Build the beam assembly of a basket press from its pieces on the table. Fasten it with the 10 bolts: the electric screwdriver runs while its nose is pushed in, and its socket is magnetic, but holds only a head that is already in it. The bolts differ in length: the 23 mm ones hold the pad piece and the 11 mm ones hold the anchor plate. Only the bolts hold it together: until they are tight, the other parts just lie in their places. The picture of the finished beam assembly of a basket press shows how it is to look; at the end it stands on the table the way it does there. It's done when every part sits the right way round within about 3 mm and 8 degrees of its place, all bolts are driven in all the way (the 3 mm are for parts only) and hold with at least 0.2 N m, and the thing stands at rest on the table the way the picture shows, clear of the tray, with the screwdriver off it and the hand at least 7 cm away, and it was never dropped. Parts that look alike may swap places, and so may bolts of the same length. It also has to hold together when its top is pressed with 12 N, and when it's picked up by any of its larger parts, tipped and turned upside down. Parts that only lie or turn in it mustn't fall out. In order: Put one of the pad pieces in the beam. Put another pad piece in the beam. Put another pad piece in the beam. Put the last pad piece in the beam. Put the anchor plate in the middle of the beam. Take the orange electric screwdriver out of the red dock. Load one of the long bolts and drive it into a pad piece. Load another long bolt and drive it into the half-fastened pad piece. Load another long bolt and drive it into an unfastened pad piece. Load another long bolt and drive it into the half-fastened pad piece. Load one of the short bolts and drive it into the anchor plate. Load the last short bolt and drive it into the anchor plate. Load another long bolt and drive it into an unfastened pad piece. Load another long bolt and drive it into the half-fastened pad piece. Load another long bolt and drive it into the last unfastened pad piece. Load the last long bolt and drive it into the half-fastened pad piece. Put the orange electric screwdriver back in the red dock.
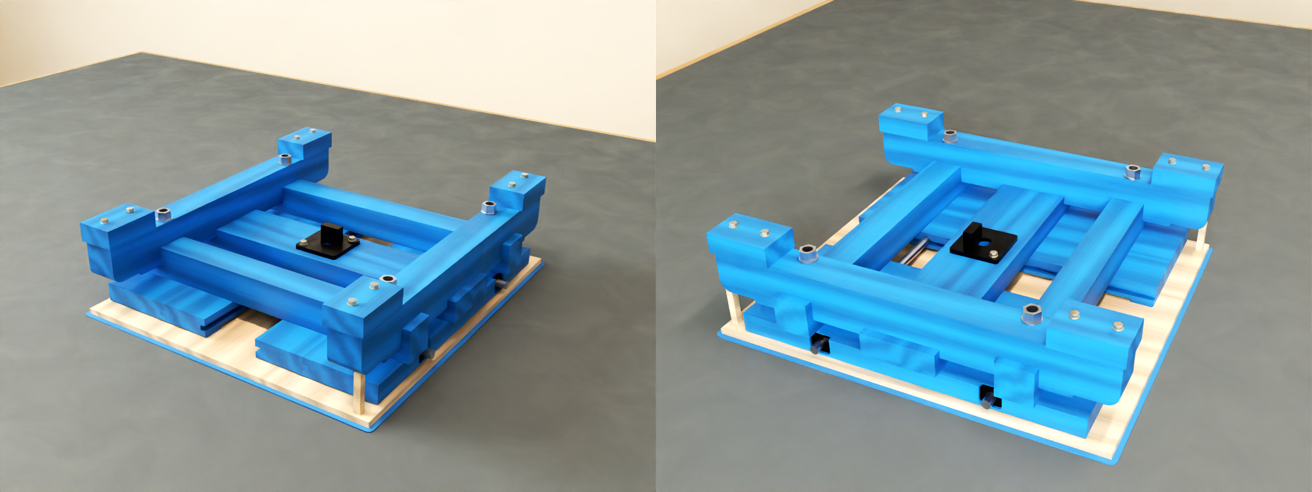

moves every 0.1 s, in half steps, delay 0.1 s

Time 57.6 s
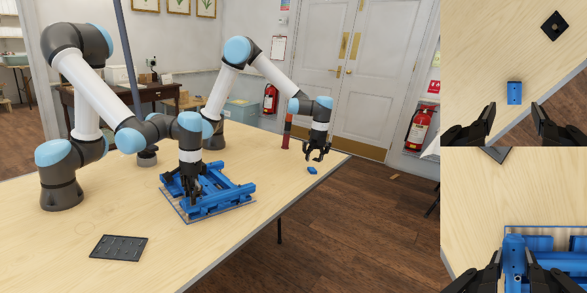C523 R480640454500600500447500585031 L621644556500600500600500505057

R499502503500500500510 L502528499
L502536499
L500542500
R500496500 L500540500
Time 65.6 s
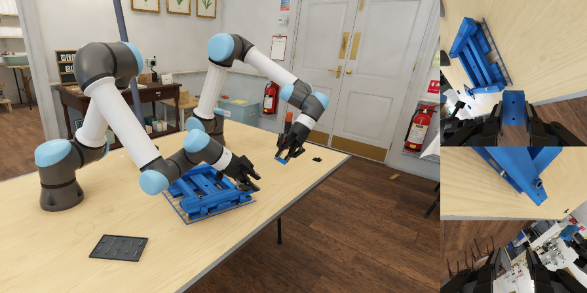C523 R538627463575562523512453587042 L564622505444577469580560504031

L429480438489496523500
L438482444490496520500
L447486453491498516500
L463492468491498512500
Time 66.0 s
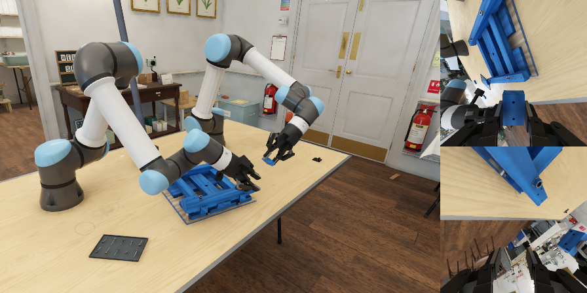C523 R538627463575562523512453587042 L551618493435567463571570502031

L478496480494498508500
L490498491
hold
hold
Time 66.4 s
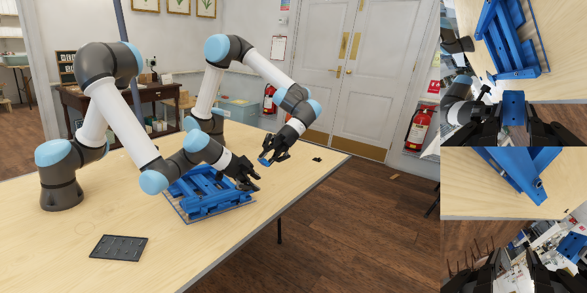C523 R538627463575562523512453587042 L548617490433563461569573500031

hold
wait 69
R497500497500502500500 L497500499504492501500
R490500491501502502534 L495504498511484500500
R478500480501504504500 L490508497518468498500
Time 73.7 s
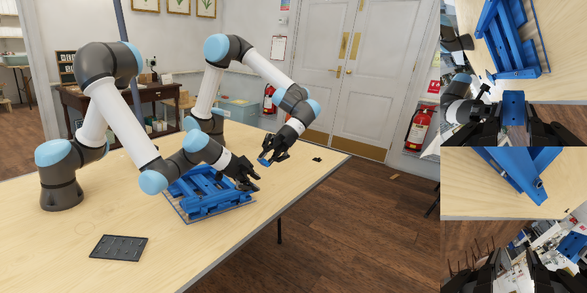C523 R537627462575562522513453587046 L547617490435565459568573507031

R466500470502508506500 L486512496527454497500
R450500454503512509500 L482512496532442495500
R440500445503514514500 L480514497537434496500
R431500437503516516500 L480516497538430495500
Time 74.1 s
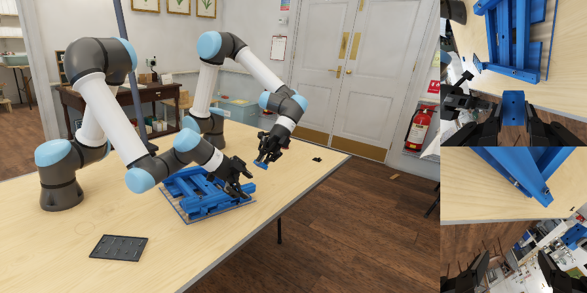C523 R527627453572567517523452585076 L544620489454576454557565550031

R424502434505518515500 L479518495538430495500
R420500431505518515500 L480518497538430495500
R422500430504518518500 L480516498540430494500
R420500429504518518500 L482518498540428494500
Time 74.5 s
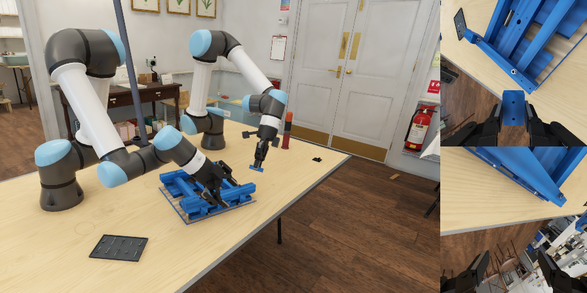C523 R510627438567574511540453579076 L540624488479590462522542588031

R420502431504518518500 L482520498540430494500
R422502430504518518500 L483522500541432496500
R422502430504520518500 L485522499539434497500
R423502432506518517500 L489526500535442496500
